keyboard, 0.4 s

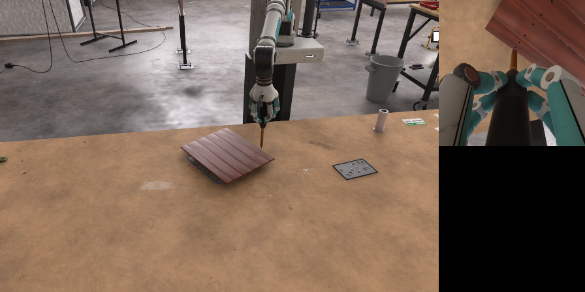R 172 670 1189, 6 100 4, -36 -1 93, 26, tips 0 -22 146, 21 -7 147, 13 17 146, -12 17 146, -20 -7 146. Base. Camera 864, 0 56 83, 100 0 0

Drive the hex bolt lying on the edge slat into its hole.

> a2 f8 s1 x15 little -1 -1 0
